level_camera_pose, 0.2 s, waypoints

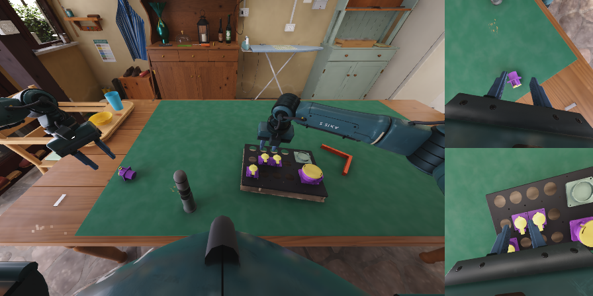R 181 405 425, 3 96 27, 99 1 -16, 37. L -398 374 326, 32 94 -8, -76 21 -62, 48. Base. Head 0 44. Camera 533, 0 70 72, 100 0 0
R545601356503596527599501484037 L401593332532594492424521438048 B500500500 E500500

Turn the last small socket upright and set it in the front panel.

L396599336540591491440519422048
